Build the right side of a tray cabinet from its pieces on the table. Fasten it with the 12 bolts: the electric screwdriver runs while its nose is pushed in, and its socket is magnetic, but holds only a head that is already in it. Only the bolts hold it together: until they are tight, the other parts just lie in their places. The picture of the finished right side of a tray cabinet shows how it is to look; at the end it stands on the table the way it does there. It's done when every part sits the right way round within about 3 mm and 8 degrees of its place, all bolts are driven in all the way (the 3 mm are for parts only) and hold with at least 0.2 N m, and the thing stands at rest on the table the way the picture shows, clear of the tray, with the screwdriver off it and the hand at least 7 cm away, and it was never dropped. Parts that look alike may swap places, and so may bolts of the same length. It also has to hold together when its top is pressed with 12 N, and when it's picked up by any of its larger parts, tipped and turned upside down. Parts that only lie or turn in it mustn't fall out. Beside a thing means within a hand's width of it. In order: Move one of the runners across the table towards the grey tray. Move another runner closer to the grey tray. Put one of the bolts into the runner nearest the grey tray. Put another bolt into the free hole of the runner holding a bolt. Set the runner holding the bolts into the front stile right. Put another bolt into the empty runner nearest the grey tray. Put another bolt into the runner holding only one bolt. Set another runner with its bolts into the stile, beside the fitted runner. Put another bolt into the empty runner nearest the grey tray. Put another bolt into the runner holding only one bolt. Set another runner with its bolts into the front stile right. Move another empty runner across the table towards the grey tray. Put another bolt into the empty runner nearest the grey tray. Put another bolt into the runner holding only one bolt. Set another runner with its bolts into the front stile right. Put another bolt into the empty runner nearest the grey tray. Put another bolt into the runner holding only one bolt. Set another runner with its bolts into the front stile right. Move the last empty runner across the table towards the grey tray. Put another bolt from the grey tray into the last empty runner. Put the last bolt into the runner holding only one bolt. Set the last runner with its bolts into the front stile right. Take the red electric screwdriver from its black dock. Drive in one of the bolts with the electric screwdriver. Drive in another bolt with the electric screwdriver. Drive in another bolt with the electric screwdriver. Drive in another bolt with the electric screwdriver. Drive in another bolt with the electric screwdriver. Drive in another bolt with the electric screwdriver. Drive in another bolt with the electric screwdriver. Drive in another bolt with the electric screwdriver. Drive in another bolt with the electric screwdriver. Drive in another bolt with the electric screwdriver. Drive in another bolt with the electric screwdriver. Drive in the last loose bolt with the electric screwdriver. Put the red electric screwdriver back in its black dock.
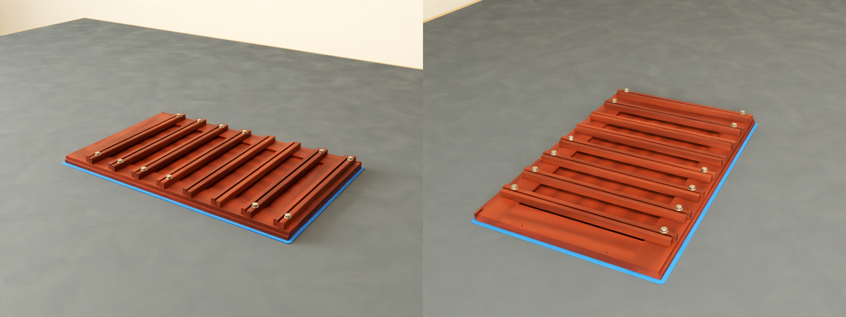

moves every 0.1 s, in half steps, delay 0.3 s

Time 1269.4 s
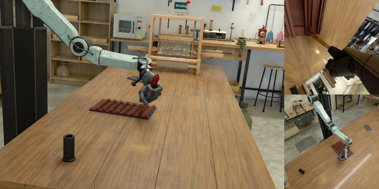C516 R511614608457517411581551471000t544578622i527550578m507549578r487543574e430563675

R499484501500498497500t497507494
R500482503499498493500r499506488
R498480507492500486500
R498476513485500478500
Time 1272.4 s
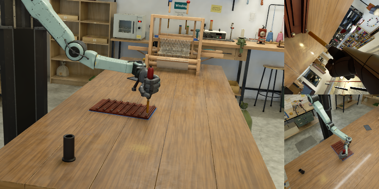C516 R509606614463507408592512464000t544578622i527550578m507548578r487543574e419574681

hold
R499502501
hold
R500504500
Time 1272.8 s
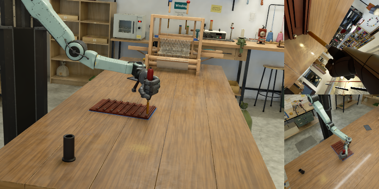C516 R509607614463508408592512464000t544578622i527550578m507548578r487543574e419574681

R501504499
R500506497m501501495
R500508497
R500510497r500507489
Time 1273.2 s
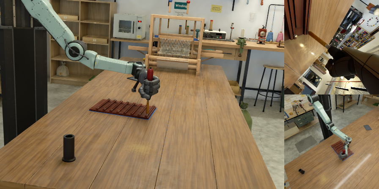C516 R509607614463508408592512464000t544578622i527550578m507548578r487543574e419574681

R499510499i500505489
hold
hold
hold
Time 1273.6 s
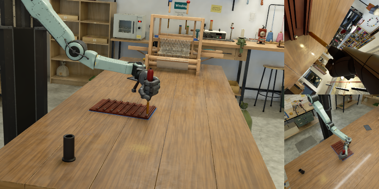C516 R509608614463509408593512464000t544578622i527550578m507548578r487543574e419574680

Ri501504489
R500506500t498506497m500501495
hold
hold
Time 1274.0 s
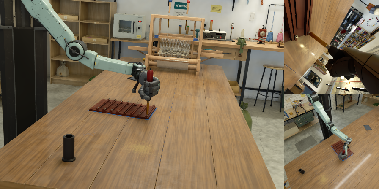C516 R509608614463509408593512464000t544578622i527550578m507548578r487543574e419574680

hold
hold
Rr499507489
R497506500t497506495
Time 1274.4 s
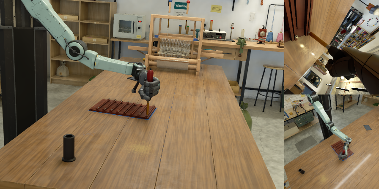C516 R509608614463509408593512464000t544578623i527550578m507548578r487543574e420574680

hold
Ri501504489
R500506500
hold
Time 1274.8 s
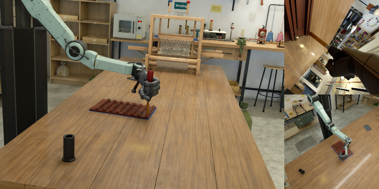C516 R509609614463509408593512464000t544578622i527550578m507548578r487543574e419574680

Rm499502495
hold
R497506500
Ri502504489
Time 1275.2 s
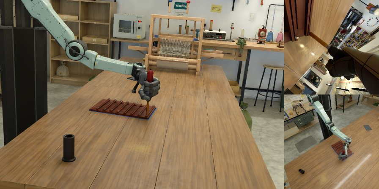C516 R509609614463509408593512464000t544578622i527550578m507548578r487543574e420574680

Rt498506496
Rm500502495
R500506500
hold
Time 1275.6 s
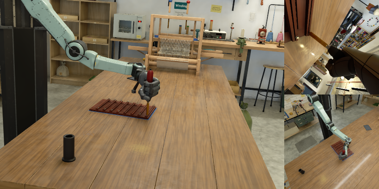C516 R509609614463509408593512464000t544578622i527550578m506549578r487543574e419574680

Rm501502496
R497506500
hold
Ri501504489
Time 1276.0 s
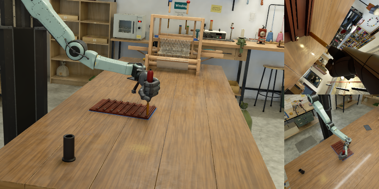C516 R509609614463509408593512464000t544578622i527550578m507549578r487543574e420574680

Rm500501495
hold
hold
R499506501
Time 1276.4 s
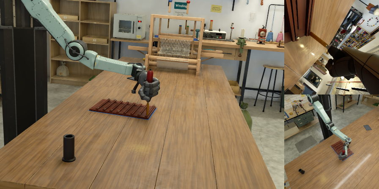C516 R509609614463509408593511464000t544578622i527550578m507549578r487543574e420574680

hold
hold
R500506500
hold
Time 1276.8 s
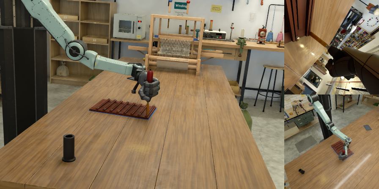C516 R509609614463509408593511464000t544578622i527550578m507549578r487543574e420574680

hold
R497506500i500504488
hold
hold
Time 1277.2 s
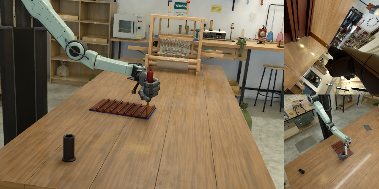C516 R509609614463509408593512464000t544578622i527550578m507549578r487543574e420574680

hold
hold
hold
Ri501504488
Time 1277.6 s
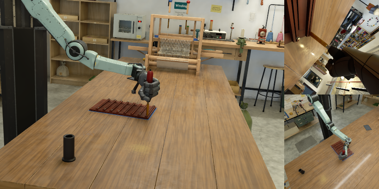C516 R509609614463509407593511464000t544578622i527551578m507549578r487543574e420574680

hold
Rm499501495
hold
hold
Rm500501495
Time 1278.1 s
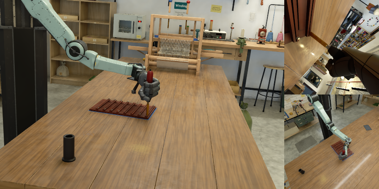C516 R509609614463509408593511464000t544578622i527550578m507549578r487543574e420574680

Ri502504488r500507489
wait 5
Rm501501495
hold
hold
Ri501504489
Rm500501495
hold
hold
hold
Rr499506489
hold
hold
hold
hold
Ri500504488
hold
R500502500m499501495
R500498503497500500500
R486498508495500489500
R469500513489500474500m500501495
R460504516485502464500i501504488
R457506516485502461500
R457510516487500463500
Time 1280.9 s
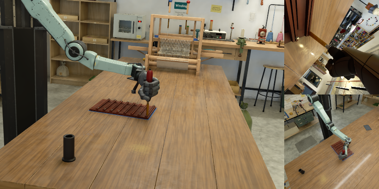C516 R508609614463509407593508464000t544578622i527550578m506549578r487543574e418575681

R461512515488500464500
R473506509491500476500
R490496504
R499492501i502504488m501501495
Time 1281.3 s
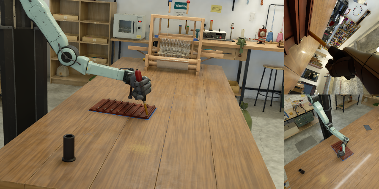C516 R499610617466511407591479464000t544578622i527550578m507549578r487543574e407583682

R500490500
R500492500r500506488
R500494500t497506497
Rm500501495
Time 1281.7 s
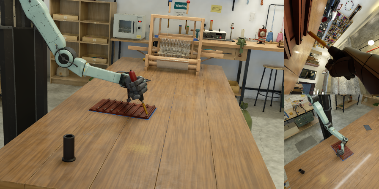C516 R496610618467510406588468465000t544578622i527550578m507549578r487543574e404585683

hold
Rt497506496i501504489
hold
Rt497506495
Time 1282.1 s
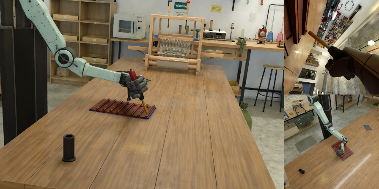C516 R496610618467510406588468465000t544578623i528550578m507548578r487543574e404585683

Rr499506489
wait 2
Rm499501495
Ri500504489
R501494501
R506488506503498500500
R516484520504496507500
R530484538505492514500t498506496
R541484549505490517500m500501495
R545486553505488520500r499507489
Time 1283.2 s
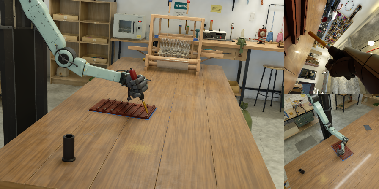C516 R497608619467510406588468466000t544578622i527550578m507548578r487543574e404585683

R545488556505488520500i501504488
R545492556505488520500
R547492558505488520500m501501495
R547496558508488520500
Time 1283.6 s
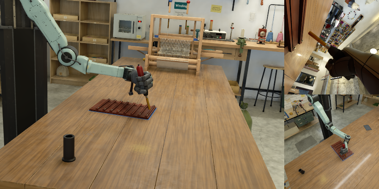C516 R505605629473508404594482472000t544578622i527550578m507548578r487543574e407583687

R545496556507488519500
R543496553507488519500
R537498545507490516500
R528498532505494511500
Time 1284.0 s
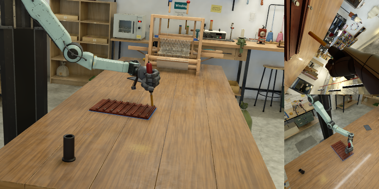C516 R517604643481506402598500481000t544578622i527550578m507548578r487543574e415577693

R517498517504496507500i502504489
hold
Rm500502495
hold
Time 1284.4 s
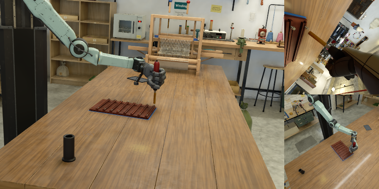C516 R524604651486506401599511487000t544578622i527550578m507548578r487543574e420572696

hold
hold
Ri501504488r500507489
hold
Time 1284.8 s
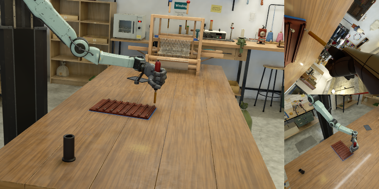C516 R525604652487507401599512488000t544578622i528550578m507549578r487543574e420572696

Rm499502495
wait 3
Rr499507489
Ri500504489
hold
R499502501
R499512501m500501495
R500516500
R500510500t498505497
Rm501502495
Ri501504488
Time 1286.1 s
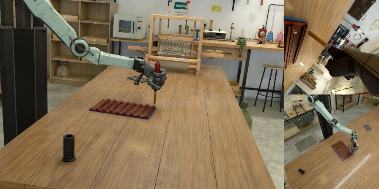C516 R525606652487507401599512488000t544578622i527550578m507549578r487543574e421572696

hold
R500502500
hold
hold
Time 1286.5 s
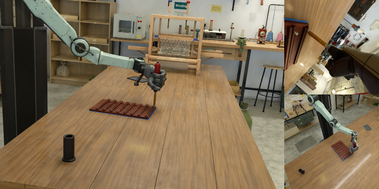C516 R525607652487507401599512488000t544578622i527550578m507549578r487543574e421571696

R500504500
R499506499t498506496
R499508499
R499510499m500501495
R500508497i502504488
R500510497
